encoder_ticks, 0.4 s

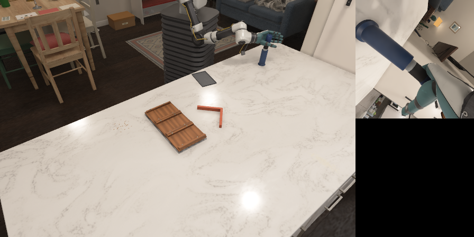R joints 27 5 98 55 -49 -134, 683 -148 161, 100 -1 -4, 1 100 -9, 96, tips 15 -11 123, 21 105 124, 5 105 126, -13 106 122, -27 101 104. Torso joints 276. Base. Camera 949 -1664 832, -41 62 -67, 84 54 -1
2358,2102,3167,2676,1492,522,96,15,-11,123,21,105,124,5,105,126,-13,106,122,-27,101,104,276,0,0,2048

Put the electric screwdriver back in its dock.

2347,2103,3184,2673,1490,527,96,15,-12,123,21,105,124,4,106,126,-12,106,122,-28,104,102,276,0,0,2048
